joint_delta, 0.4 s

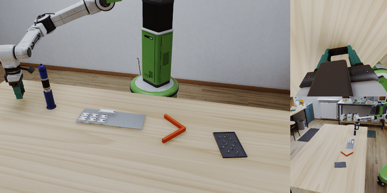R joints 33 71 -93 86 71 -85 82, 918 45 47, 0 0 -100, -46 -89 0, 56. Torso joints 390. Base. Camera 1153 1313 721, -55 -64 -53, -76 65 0

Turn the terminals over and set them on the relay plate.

R518577531599573445279489
